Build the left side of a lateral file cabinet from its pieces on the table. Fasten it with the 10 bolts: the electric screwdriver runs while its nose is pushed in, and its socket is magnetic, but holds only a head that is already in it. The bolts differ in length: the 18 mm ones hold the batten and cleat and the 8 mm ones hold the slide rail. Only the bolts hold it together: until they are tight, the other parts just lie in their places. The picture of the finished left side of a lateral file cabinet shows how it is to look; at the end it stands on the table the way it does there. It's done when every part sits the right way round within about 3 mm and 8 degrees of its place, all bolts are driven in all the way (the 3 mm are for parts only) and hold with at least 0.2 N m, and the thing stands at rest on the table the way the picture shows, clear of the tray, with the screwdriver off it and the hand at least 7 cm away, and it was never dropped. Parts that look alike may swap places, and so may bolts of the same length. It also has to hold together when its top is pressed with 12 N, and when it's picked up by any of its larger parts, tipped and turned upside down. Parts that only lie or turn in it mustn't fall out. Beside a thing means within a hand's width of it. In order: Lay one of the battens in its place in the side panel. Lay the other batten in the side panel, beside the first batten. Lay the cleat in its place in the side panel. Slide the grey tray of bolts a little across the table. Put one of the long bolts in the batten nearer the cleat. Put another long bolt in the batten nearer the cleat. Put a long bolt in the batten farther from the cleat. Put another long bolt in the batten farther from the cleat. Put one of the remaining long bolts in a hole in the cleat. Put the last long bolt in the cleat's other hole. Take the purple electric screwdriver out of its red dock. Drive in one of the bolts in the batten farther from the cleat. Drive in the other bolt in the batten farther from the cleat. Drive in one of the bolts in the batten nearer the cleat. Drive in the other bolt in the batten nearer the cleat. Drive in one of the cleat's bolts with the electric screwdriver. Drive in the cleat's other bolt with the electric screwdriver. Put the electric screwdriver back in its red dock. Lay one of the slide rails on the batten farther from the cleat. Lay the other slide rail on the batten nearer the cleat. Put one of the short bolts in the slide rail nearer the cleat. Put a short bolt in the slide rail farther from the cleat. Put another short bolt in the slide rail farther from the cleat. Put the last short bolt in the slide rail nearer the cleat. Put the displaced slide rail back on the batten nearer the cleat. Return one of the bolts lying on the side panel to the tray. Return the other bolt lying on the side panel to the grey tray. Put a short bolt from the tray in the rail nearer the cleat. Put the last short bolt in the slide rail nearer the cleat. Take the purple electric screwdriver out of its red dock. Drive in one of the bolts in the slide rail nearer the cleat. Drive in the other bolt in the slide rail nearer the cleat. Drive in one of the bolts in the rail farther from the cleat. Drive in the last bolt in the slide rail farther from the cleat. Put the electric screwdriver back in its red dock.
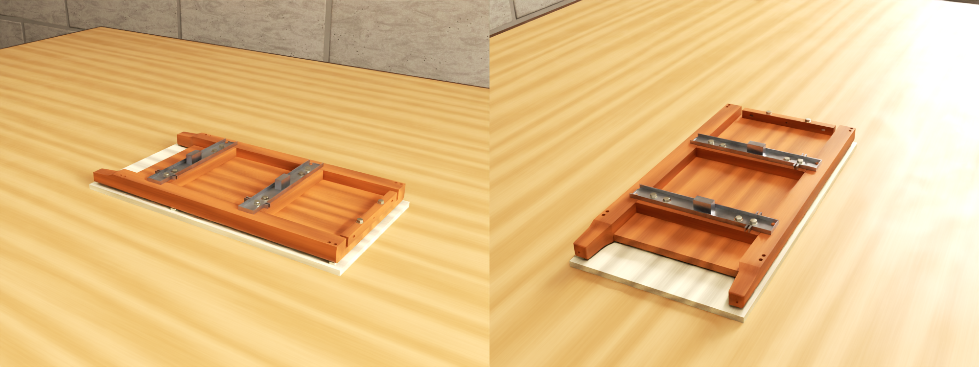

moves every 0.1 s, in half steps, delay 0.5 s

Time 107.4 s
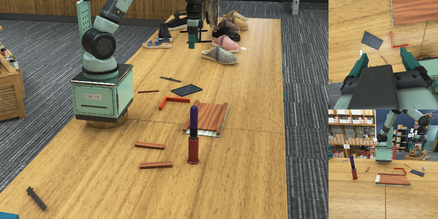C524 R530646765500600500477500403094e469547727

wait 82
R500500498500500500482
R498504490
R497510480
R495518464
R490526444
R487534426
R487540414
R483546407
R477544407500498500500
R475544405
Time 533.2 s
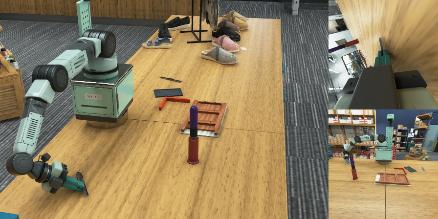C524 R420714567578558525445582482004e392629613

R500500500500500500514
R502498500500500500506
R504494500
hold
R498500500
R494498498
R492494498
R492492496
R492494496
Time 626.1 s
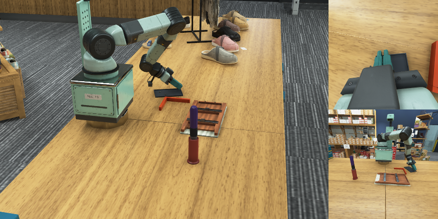C524 R514710790574564520525500403006e504607740

R500512498
hold
R500502500
hold
hold
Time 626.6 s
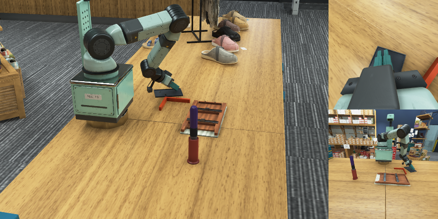C524 R510712788562564546560500420006e507606734

hold
hold
hold
hold
R500500500500500500514
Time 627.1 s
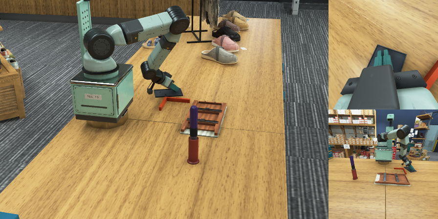C524 R510713788562564546560500420006e507607734

R500500500500500500507
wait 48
R500496500
R500486500
R498480498500508500500
R496480492500526500500
R494484488500542500500
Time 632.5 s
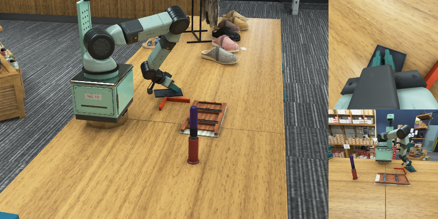C524 R510713788562564546560500420013e507607734

R489488484500556500500e487522536
R485492478500566498503
R481494477500570498500
R479494477500570498500e487538534
R479494477500568500494
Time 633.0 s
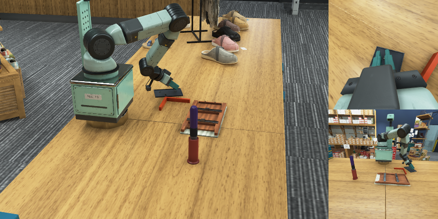C524 R509709786569564534544500410013e505604737

R479496477498568500500e485526531
R477496477498568498500e477510537
R475494479500568498500e473496541
R473496481500568500500e475490535
R475498483500564500500e479492527
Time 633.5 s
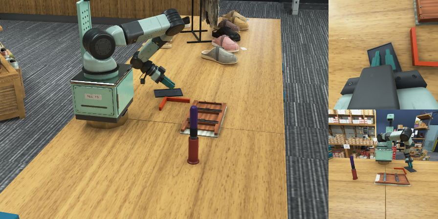C524 R504707780576564487482501402016e502614746

R479500485500552500500
R484504491500538500500
R492512494498520500500
R496512498498508500500
R500508500500502500500
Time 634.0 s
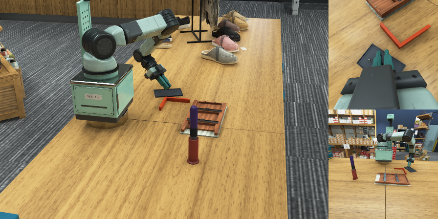C524 R497706775553563444427500431010e496613755

R500504500
hold
hold
hold
hold
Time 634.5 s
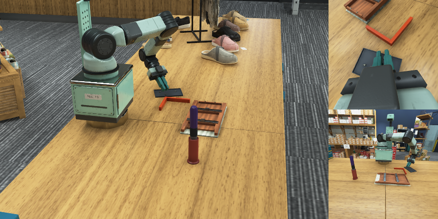C524 R495708773542563434416500446010e495617756

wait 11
R500502500
R502510502
R504518502
R502522502
R500520500
R500514500
R500506500
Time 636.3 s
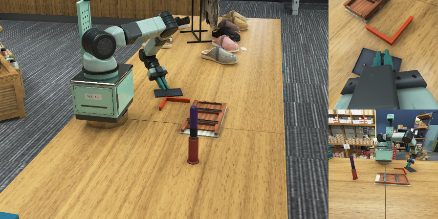C524 R495709773542563435416500446010e495618756

hold
hold
hold
hold
hold
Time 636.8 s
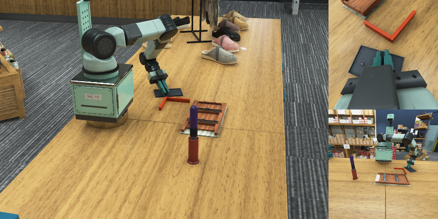C524 R496713774542563435416500446010e495621757

hold
hold
hold
R500500500500500500497
R500500500500500500505
R500500500500500500505
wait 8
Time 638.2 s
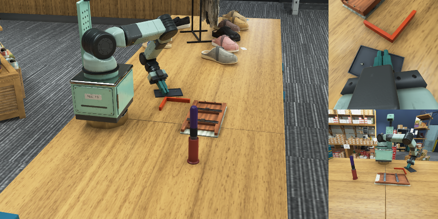C524 R496713773542563435416500446006e495621757

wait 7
R500496500
R500486500
R504478490502502502500
R509476472506508504500
R516478449512514508500
R524482429518520511500
R525488417522524511500e556460384
R527494411524524511500
R529496409524524509500
R529494409524524509500
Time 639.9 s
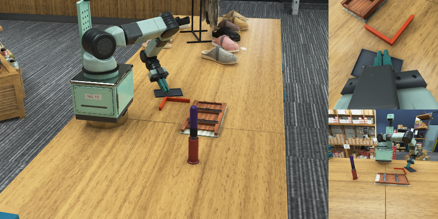C524 R497709769539566435414500449006e500614749

R527494411524524507500e515468361
R525496411524524507500
R525496409526526505500
R525496411526524503500
R525494411526524503500e467478361
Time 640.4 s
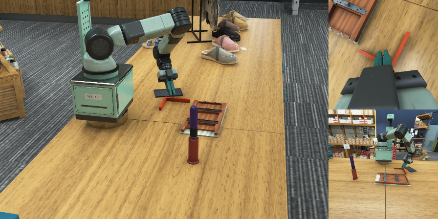C524 R505706746518582446405501469006e512603716

R525494409526524501500
R523496411526524499500
R523496411526524499500e436488376
R525496411526524499500
R525498413526524497500
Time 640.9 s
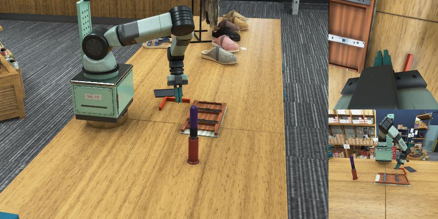C524 R512705721503594465400500491006e509595677

R523500423522520495500
R520504435520518495500
R513510458512512496500e462518453
R505514478506506498500
R502512494
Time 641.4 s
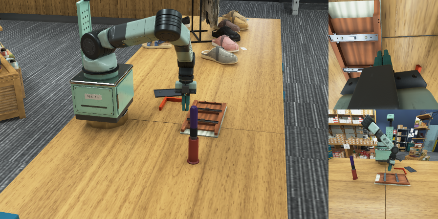C524 R519704697498599489401500514006e492592645

R500508500
R500504500
hold
hold
hold
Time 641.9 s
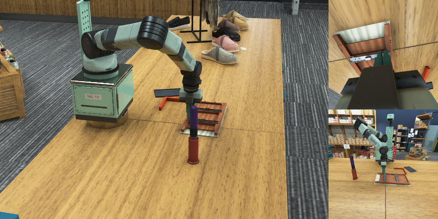C524 R522706685501600502403500526006e484595634

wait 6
R500502502
R500504506
R500504506
R500502506
R500504506
R502504506
hold
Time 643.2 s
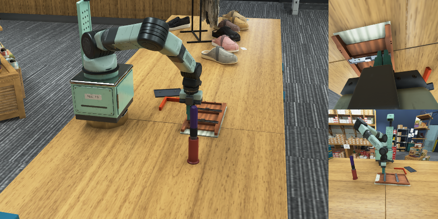C524 R522707685501600502403500526006e484596635

R500502502
hold
R500502500
R500504498
hold
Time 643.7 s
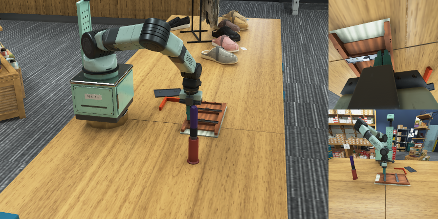C524 R523708687501600502403500526006e486596636

R500502500
R500500500
hold
hold
hold
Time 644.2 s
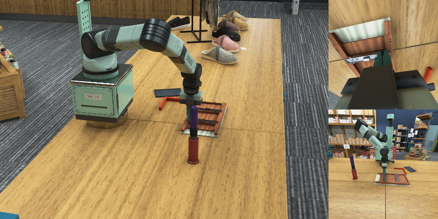C524 R523708687501600502403500526006e486597636

hold
hold
hold
hold
R502502502
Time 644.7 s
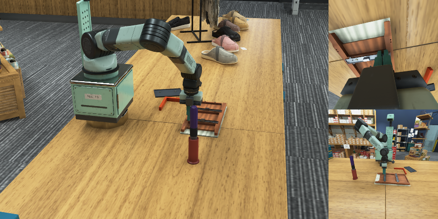C524 R523708687501600502403500526006e486597636

hold
R500502502
hold
R498502502
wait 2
R498502500
R500502500
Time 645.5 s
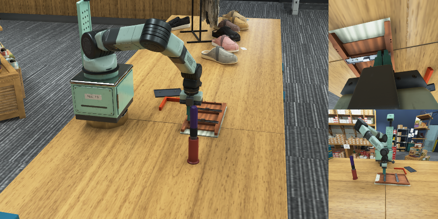C524 R523709687501600501403500526006e486597636

hold
R502500500
hold
R502502502
R500502502
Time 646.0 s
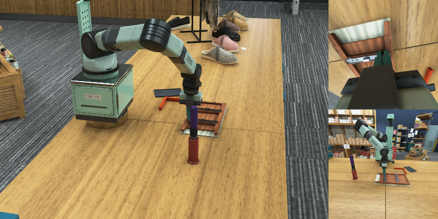C524 R523709687501600502403500526006e486597636

hold
hold
hold
hold
hold
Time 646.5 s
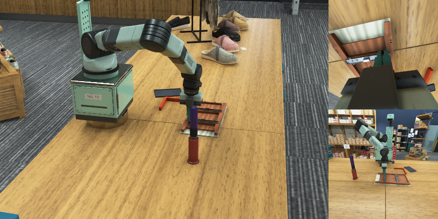C524 R523709687500600501403500526006e486597636

hold
hold
R500502502500498500514
R500502502500498500507
hold
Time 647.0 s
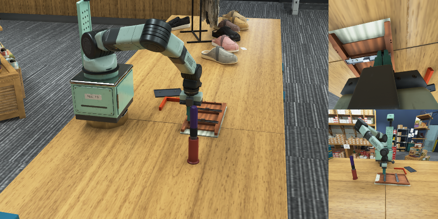C524 R523709687500600501403500526006e486597636

hold
hold
hold
hold
hold
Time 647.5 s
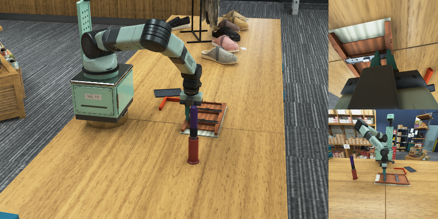C524 R523709687500600501403500525016e486597636

hold
hold
hold
hold
hold
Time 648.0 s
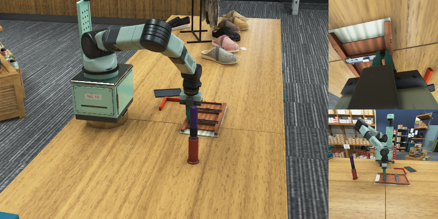C524 R523709687500600501403500525013e486597636

hold
hold
hold
hold
hold
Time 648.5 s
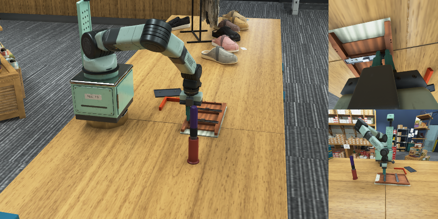C524 R523709687500600501403500525013e486597636

hold
hold
hold
hold
hold
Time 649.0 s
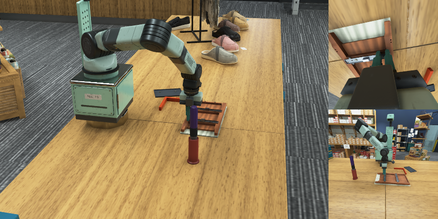C524 R523709687500600501403500525013e486597636

hold
hold
hold
hold
hold
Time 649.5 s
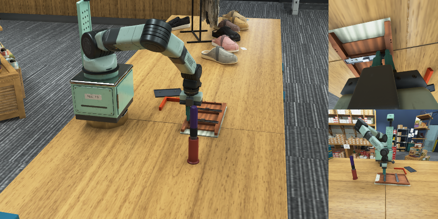C524 R523709687500600501403500525013e486597636

hold
hold
hold
hold
hold
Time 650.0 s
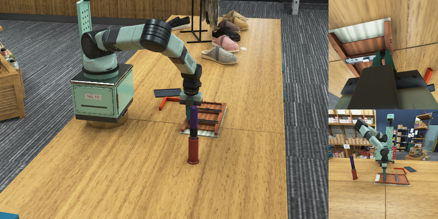C524 R523709687500600501403500525013e486597636

hold
hold
hold
hold
hold
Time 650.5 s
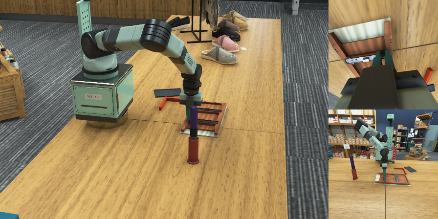C524 R523709687500600501403500525013e486597636

hold
hold
hold
hold
hold
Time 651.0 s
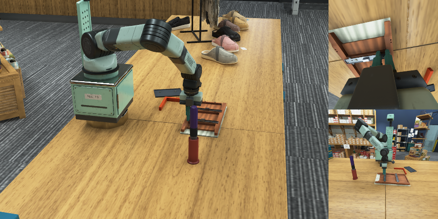C524 R523709687500600501403500525013e486597636

hold
hold
hold
hold
hold
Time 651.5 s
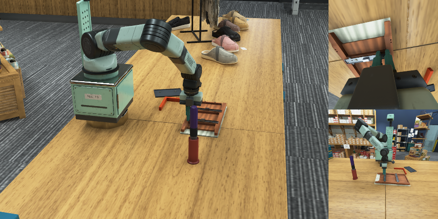C524 R523709687500600501403500525013e486597636

R500500500
R500492500
R500484502
R495482518494504498500
R487484542486508494500
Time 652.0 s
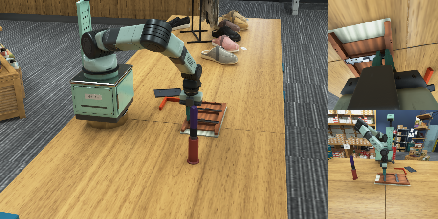C524 R523709687500600501403500525013e486597636

R478492567478508491500e554484570
R473498581474510491497
R469502591470510491507
R469502591470510493500e575518630
R469502593472510497500
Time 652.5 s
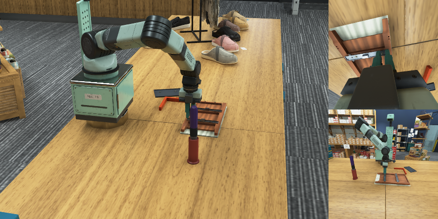C524 R521706692502600496404503528013e489593641

R469500595472512501500
R467500593474512505500e539536633
R465500593476512509500
R463500593476512511500
R461500597476514515500e508548618
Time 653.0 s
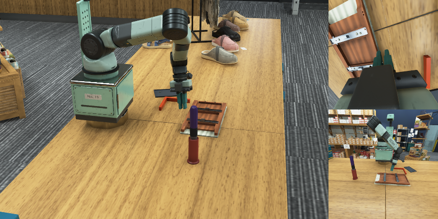C524 R513706716508595470407518533010e508596673

R461500597481516517500
R463500597483516519500
R463498599483518523500
R461500601485522525500
R461500599487524524500e475566583
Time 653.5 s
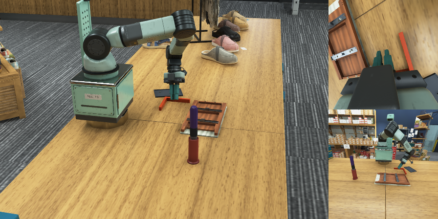C524 R503706741495585448410519540010e514606707

R461500593489524524500
R465504585491524522500
R472506569495520518500
R483512543496512512500
R493516518498506504500
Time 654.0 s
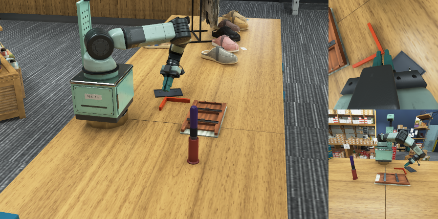C524 R492705769468572439416508554010e509622734

R498512504
hold
R502502500
hold
hold
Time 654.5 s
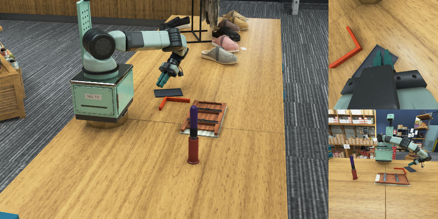C524 R486707784449563441425500566010e501634747

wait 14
R500504500
R500508498
R498514498
R498518498
R500520498
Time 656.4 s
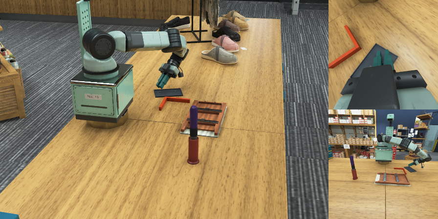C524 R486708784449563442425500566010e501634747

R500516498
R500510500
R500506500
hold
hold
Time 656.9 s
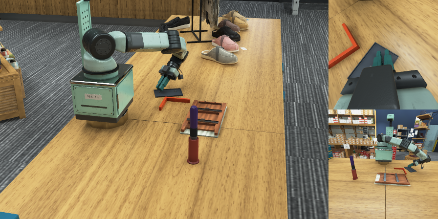C524 R486712784449563442425500566010e500637748

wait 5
R500500502
hold
hold
R500500500500500500497
hold
hold
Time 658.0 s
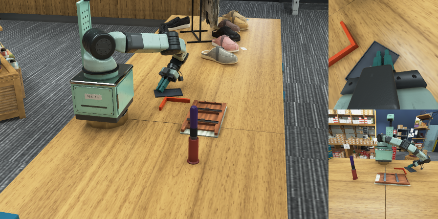C524 R486714784449563442425500566010e500638748

R500500500500500500497
hold
hold
hold
hold
hold
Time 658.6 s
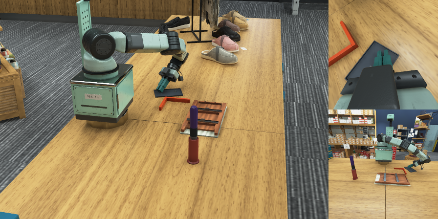C524 R486714784449563442425500566006e500638748

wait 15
R500496500
R500488500
R504480494502498500500
R513474478504496498500
R525472459508496494500
R536474437512492490500
R543480422516490487500
R549484414518490487500e539448399
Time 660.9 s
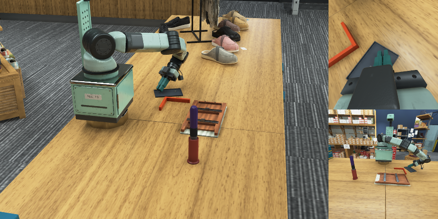C524 R486711783449563442424500565006e501636747

R553486410518490487500
R549486414518488487500
R549486412518488487500
R547490414518490489500e506460398
R551494410518490489500
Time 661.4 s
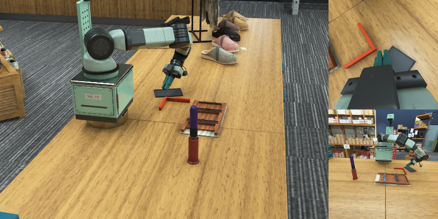C524 R496705766460575447420500560006e511622726

R553494410518488489500
R551494410518488489500
R549496410518490489500e478476393
R549498412520490489500
R551498414520490491500
